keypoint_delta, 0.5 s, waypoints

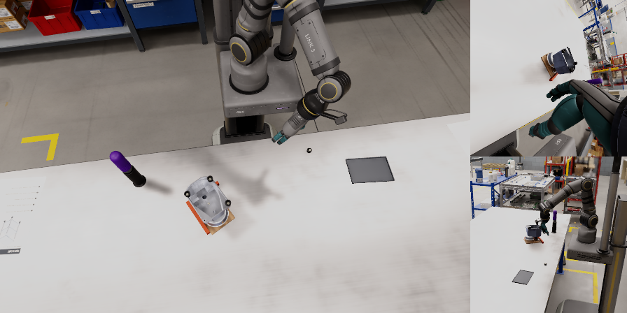R 135 679 427, -1 93 37, -80 21 -57, 63, tips 13 4 105, 18 78 106, 3 80 106. Base. Camera 870, -4 89 46, 100 4 0

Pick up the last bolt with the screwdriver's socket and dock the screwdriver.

R384486447611387529615477586t500493499i500503499m500502500 B500500500
